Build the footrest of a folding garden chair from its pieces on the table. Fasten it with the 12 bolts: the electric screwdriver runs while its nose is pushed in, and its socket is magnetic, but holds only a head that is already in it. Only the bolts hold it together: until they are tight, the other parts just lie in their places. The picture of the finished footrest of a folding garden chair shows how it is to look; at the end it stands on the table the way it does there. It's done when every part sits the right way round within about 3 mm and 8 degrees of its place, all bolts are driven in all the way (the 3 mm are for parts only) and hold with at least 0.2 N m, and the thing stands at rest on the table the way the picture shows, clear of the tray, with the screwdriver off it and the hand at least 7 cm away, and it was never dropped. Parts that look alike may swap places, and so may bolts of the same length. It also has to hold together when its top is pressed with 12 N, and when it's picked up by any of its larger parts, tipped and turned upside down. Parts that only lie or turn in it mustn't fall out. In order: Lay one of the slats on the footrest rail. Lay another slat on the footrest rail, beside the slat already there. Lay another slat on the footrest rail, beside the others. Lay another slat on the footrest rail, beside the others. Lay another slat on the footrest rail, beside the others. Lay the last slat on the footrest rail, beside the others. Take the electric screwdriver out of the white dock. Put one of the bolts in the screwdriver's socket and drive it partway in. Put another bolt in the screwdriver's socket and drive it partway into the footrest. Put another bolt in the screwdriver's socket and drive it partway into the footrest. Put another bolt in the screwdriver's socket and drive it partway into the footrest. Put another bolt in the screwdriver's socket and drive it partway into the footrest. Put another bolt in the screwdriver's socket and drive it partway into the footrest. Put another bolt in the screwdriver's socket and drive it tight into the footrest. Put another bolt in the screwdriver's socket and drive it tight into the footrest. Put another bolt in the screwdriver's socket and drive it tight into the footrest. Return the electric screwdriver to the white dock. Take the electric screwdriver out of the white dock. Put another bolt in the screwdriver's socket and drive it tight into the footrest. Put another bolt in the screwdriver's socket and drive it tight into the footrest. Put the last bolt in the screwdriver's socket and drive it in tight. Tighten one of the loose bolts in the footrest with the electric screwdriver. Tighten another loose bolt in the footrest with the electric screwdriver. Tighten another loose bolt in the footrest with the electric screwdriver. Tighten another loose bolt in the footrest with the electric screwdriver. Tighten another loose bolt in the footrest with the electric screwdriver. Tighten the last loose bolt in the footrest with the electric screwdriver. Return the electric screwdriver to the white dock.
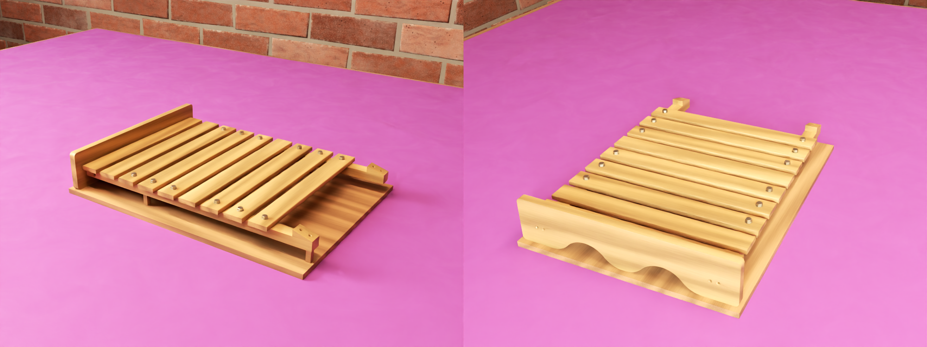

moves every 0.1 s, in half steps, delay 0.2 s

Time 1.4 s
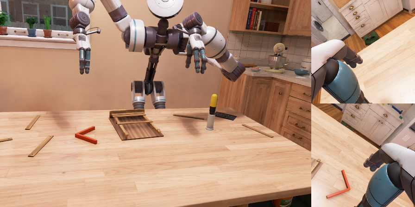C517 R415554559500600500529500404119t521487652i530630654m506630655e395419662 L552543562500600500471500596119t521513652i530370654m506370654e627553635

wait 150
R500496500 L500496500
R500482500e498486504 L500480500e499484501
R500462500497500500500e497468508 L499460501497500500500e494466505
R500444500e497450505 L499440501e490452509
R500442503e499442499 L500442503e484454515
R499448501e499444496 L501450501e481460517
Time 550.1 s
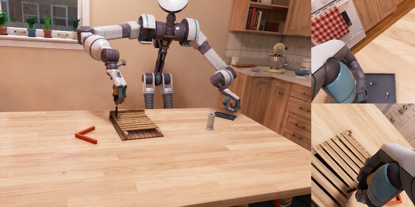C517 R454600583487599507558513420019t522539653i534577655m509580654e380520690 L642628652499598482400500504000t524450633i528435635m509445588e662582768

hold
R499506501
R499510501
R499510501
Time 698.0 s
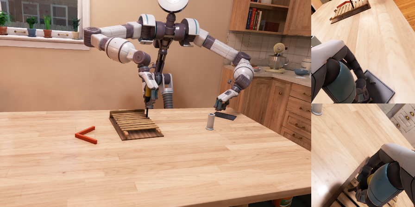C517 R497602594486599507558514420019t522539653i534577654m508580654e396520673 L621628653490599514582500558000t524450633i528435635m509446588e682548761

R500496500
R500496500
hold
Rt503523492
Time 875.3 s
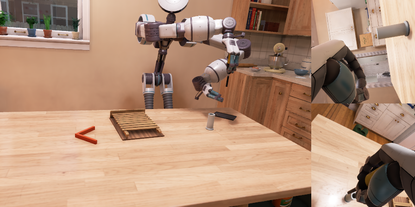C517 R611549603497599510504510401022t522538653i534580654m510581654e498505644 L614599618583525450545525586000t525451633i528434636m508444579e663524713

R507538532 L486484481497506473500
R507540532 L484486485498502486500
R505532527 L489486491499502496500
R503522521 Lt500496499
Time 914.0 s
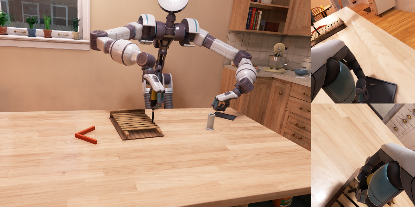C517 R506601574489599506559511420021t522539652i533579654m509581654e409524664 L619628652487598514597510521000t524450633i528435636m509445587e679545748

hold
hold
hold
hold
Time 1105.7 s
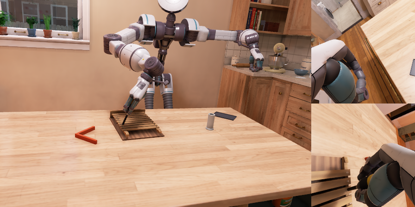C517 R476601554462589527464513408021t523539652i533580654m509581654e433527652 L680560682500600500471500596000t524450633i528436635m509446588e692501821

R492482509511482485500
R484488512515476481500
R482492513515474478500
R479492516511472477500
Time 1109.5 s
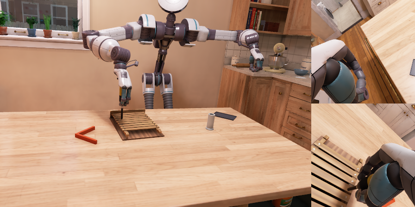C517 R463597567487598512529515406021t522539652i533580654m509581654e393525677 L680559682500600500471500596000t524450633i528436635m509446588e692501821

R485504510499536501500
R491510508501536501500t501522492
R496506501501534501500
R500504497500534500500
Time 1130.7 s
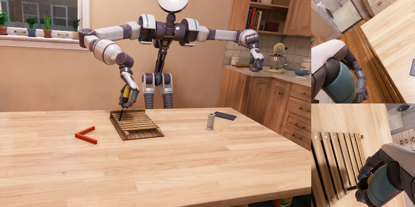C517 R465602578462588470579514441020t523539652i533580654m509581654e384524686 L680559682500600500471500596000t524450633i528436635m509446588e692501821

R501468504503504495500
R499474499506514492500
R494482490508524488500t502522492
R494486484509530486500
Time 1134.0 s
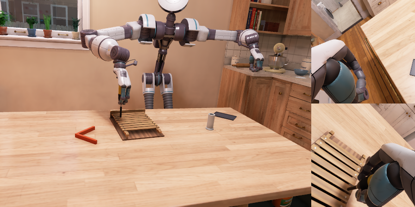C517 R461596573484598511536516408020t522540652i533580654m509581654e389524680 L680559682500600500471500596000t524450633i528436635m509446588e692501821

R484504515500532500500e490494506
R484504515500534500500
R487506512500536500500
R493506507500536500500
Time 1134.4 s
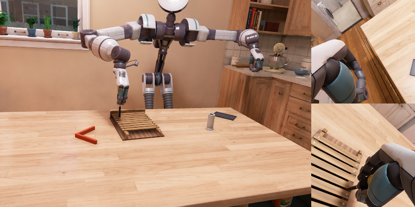C517 R459597575487598514519517403020t522540652i533580654m509581654e388523682 L680560682500600500471500596000t524450633i528436635m509446588e692502821

R499508501500534500500
R503506500500532500500
R501504499501530501500t500522492
R500502500501526501500
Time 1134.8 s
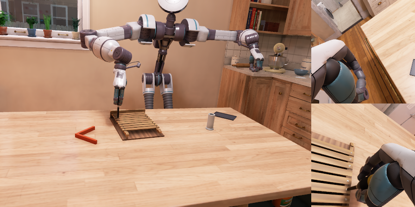C517 R457599577491598517495517402020t522540652i533580654m509581654e389525681 L680559682500600500471500596000t524450633i528436635m509446588e692501821

R500502500
R500502500
R500502503499492501500
R501500504499482501500
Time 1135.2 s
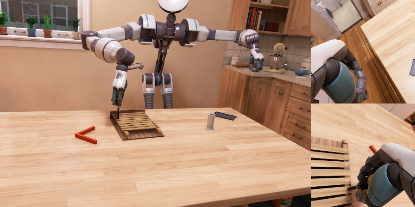C517 R458600577493598519481517403020t522539652i533580654m509581654e391526679 L680559682500600500471500596000t524450633i528436635m509446588e692501821

R500500506500472500500
R498500504500464500500e485486513
R499500501500460500500t501522493
R499500499500460500500
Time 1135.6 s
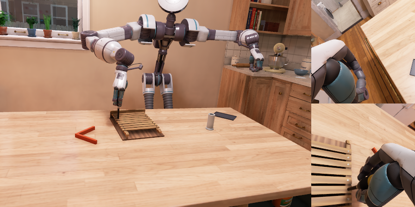C517 R458600577490598517494517402020t522540652i533580654m509581654e389525681 L680560682500600500471500596000t524450633i528436635m509446588e692501821

R500502497501460499500
R500500497501460499500
R500500500500460500500
R500500503499460499500
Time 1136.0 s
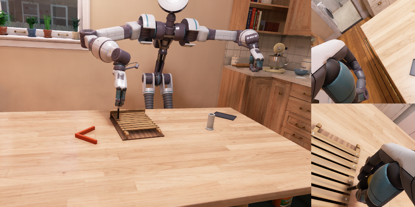C517 R457601577486598514522517404020t521539652i533580654m509581654e387524683 L680560683500600500471500596000t524450633i528436635m509446588e692501821

R497496503499460499500
R496496501499462499500
R499496501500462500500
R499496501500462500500e499494499
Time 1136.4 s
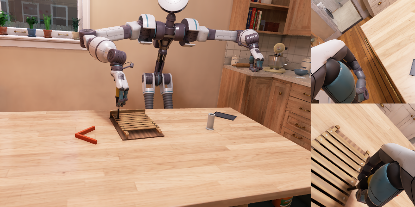C517 R457601577482598509548517414020t522539652i533580654m509581654e386524684 L680559682500600500471500596000t524450633i528436635m509446588e692501821

R500498500500460500500
R499498501501460499500
R500498503501460499500
R500498503500464500500
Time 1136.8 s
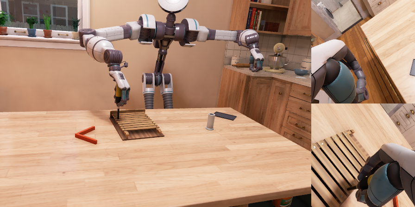C517 R457601577481598504570517430020t522539652i533580654m509581654e386523684 L680560682500600500471500596000t524450633i528436635m509446588e692501821

R500500500500478500500
hold
hold
hold
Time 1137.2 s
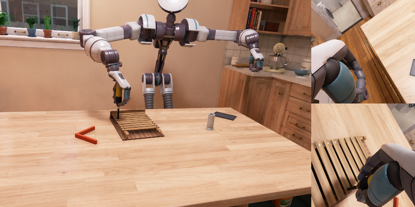C517 R457601577480598500582517446020t521539653i533580654m509581654e386524683 L680559682500600500471500596000t524450633i528436635m509446588e692501821

hold
hold
hold
hold
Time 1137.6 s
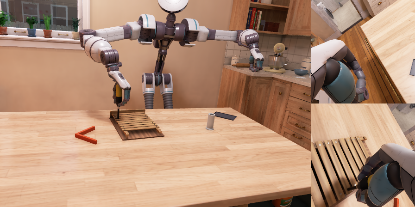C517 R457601577480598500582517446020t521539652i533580654m509581654e387524683 L680559682500600500471500596000t524450633i528436635m509446588e692501821

hold
hold
hold
hold
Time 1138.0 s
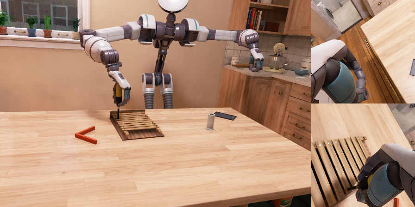C517 R457601577480598500582517446020t521539652i533580654m509581654e387524683 L680559682500600500471500596000t524450633i528436635m509446588e692501821

hold
hold
hold
R500502500
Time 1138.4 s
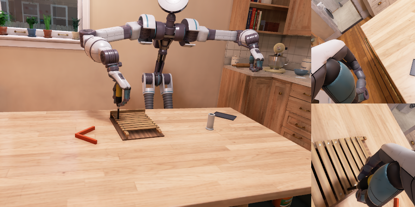C517 R457601577480598500582517446020t521539652i533580654m509581654e387524683 L680559682500600500471500596000t524450633i528436635m509446588e692501821

R499504501
R500508500
R500510500
R500512500
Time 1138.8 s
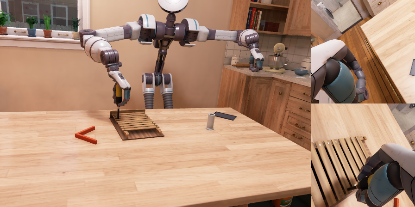C517 R457601577480598500582517446020t521540652i533580654m509581654e387524683 L680559683500600500471500596000t524450633i528436635m509446588e692501821

hold
R499510499
hold
hold
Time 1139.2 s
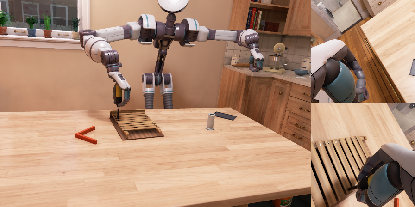C517 R457602577480598500582517446020t521539652i533580654m509581654e387524683 L680559683500600500471500596000t524450633i528436635m509446588e692501821

hold
hold
R500508500
hold
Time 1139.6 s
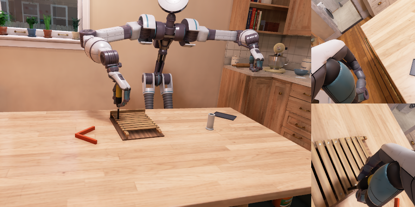C517 R457602577480598500582517446020t521539652i533580654m509581654e387525683 L680559683500600500471500596000t524450633i528436635m509446588e692501821

hold
Ri499492498
hold
hold
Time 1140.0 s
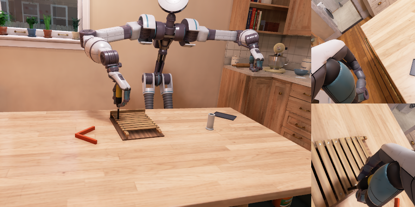C517 R457602577480598500582517446020t521539652i533580654m509581654e387525683 L680559683500600500471500596000t524450633i528436635m509446588e692501821

Rt501522492
Rt508523492
Rt512523493
hold
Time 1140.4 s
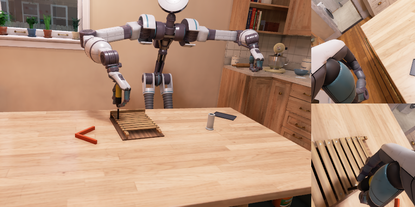C517 R457602577480598500583517446020t513539652i533577654m509581654e387525683 L680559683500600500471500596000t524450633i528436635m509446588e692501821

hold
hold
Rt507523492
hold
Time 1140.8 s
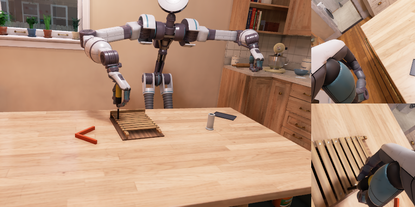C517 R457602577480598500582517446020t518539652i533579654m509580654e387525683 L680559683500600500471500596000t524450633i528436635m509446588e692501821

Rt508523492
R499504501i498492498
R499500501
R500496500
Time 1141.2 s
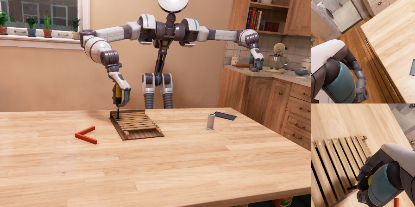C517 R457602577480598500582517446020t519539652i533579654m509580654e387524683 L680559683500600500471500596000t524450633i528436635m509446588e692501821

R500496500
hold
hold
R503498500
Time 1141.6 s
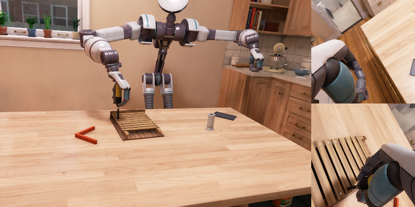C517 R456601577480598500582517446020t521539652i533580654m509580654e387524683 L680559682500600500471500596000t524450633i528436635m509446588e692501821

hold
hold
hold
hold
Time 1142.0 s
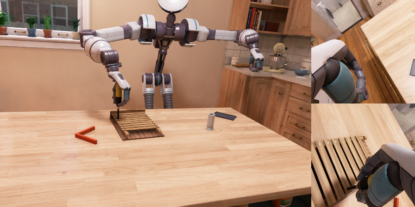C517 R456601577480598500582517446020t521539652i533580654m509580654e387524683 L680559682500600500471500596000t524450633i528436635m509446588e692501821

Ri498490497
hold
Rt506523492
hold
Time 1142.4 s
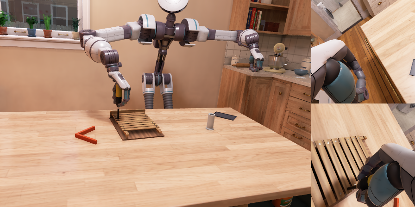C517 R457601577480598500582517446020t521539652i533580654m509580654e387524683 L680559682500600500471500596000t524450633i528436635m509446588e692501821

hold
hold
hold
hold
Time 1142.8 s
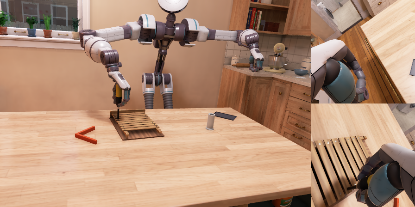C517 R457601577480598500582517446020t522539652i533580654m509580654e387524683 L680559682500600500471500596000t524450633i528436635m509446588e692501821

hold
hold
hold
hold
hold
hold
hold
hold
hold
hold
hold
Rt505523492
hold
hold
hold
hold
hold
hold
hold
hold
hold
hold
hold
hold
hold
hold
hold
hold
hold
Rt504522492
hold
hold
hold
hold
hold
hold
hold
hold
hold
hold
hold
hold
hold
hold
Rt504522493
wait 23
R500498503
R504498507493500504500
R509500513485500508500
R514502522479500513500
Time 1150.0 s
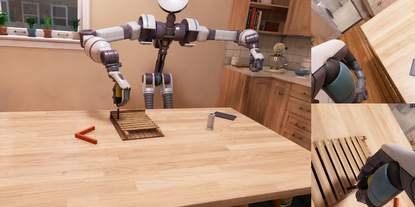C517 R457601577479598499582517445020t521539652i533580654m509580654e386524684 L680559682500600500471500596000t524450633i528436635m509446588e692501821

R515502526475500514500m500489495
R515504526475500514500e480488520
R515506526475500514500
R516508524478498514500
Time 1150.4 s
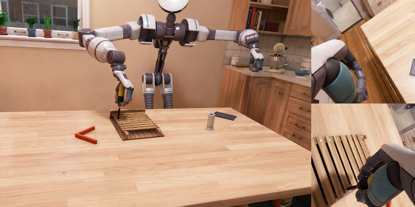C517 R459602581470594484580516442020t522539652i533580654m509580654e382522688 L680559683500600500471500596000t524450633i528436635m509446588e692501821

R514508522479498513500
R510506515485500508500
R506502510493500504500
R505494506i499490497
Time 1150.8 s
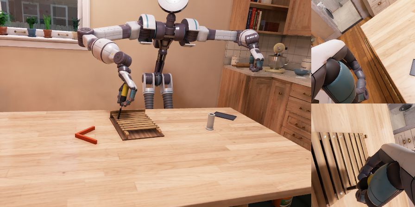C517 R461603585462588471579515441020t522539652i533580654m509580654e381523690 L680560683500600500471500596000t524450633i528436635m509446588e692501821

R504486504
R505474506503500497500t503522493
R503468503504502496500i498489497
R499472499505512493500
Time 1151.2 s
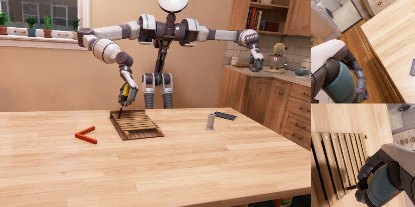C517 R462601586461587470579515441020t522539652i534580654m509580654e380522691 L680559682500600500471500596000t524450633i528436635m509446588e692501821

R493480493508522491500
R492486485509530486500
R493488483511532485500
R491490484511532485500
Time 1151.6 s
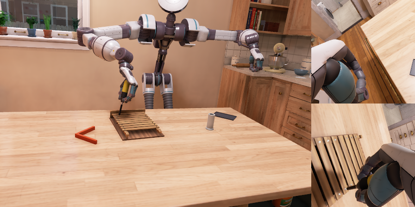C517 R461597585464591479572513431020t522539652i533580654m509580654e380521690 L680559683500600500471500596000t524450633i528436635m509446588e692501821

R490492485511534485500
R490492485512532484500
R491496487514532485500e511498488
R492496485514532485500t502522493
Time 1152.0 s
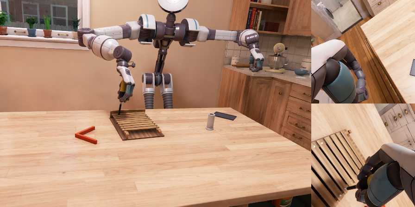C517 R460596582471596494556512418020t522539652i533580654m509580654e382522688 L680559682500600500471500596000t524450633i528436635m509446588e692501821

R494498487514530485500
R495502491512524489500
R495504494509516492500
hold
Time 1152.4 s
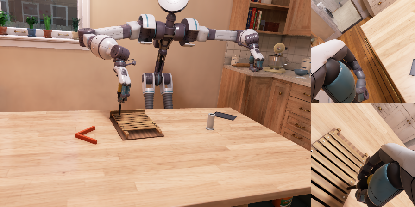C517 R459596580481598509539516409020t522540652i533580654m509580654e384523686 L680560682500600500471500596000t524450633i528436635m509446588e692501821

hold
hold
hold
R500498500
hold
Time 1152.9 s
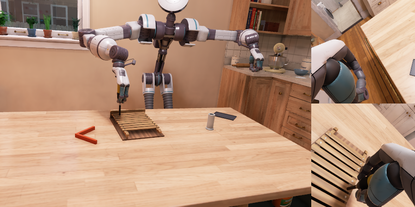C517 R458597580484598511537516408020t522540652i533580654m509580654e385523685 L680559682500600500471500596000t524450633i528436635m509446588e692501821

R500498500500502500500
hold
R500498500500500500500
Rt501521493
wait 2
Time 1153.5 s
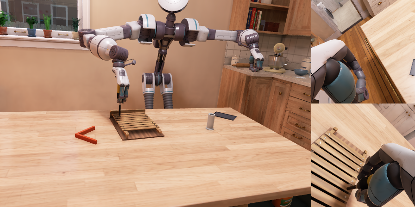C517 R458597580484598511536517408020t522540652i533580654m509580654e385523685 L680559682500600500471500596000t524450633i528436635m509446588e692501821

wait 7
R497498503500508500500
R491500508501520501500
R487502512501530501500
R484504515501534501500
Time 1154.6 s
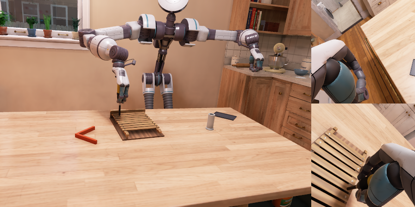C517 R458597580484598512533517407020t522540652i533580654m509580654e384523686 L680559682500600500471500596000t524450633i528436635m509446588e692501821

R484506512500536500500
R487508509500536500500
R494508505500534500500
R500506503500534503500e511502488
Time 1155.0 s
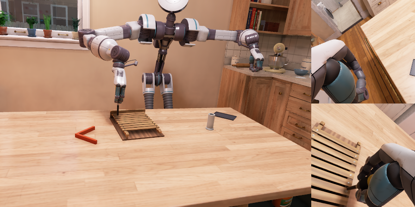C517 R455598583487598516510517402020t522540652i533580654m509580654e384524687 L680559682500600500471500596000t524450633i528436635m509446588e692501821

R500504500500532503500
R501502499501528501500
R501502499500520500500
R503504500
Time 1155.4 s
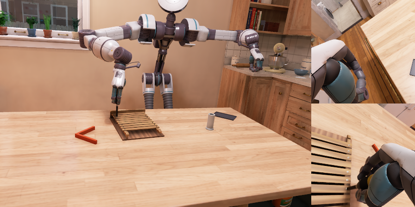C517 R454600583491598519487518402020t522540652i533580654m509580654e386525684 L680560682500600500471500596000t524450633i528436635m509446588e692501821

R500502503499498501500
R498502504501488501500
R498502504500478500500
R498500504500468500500
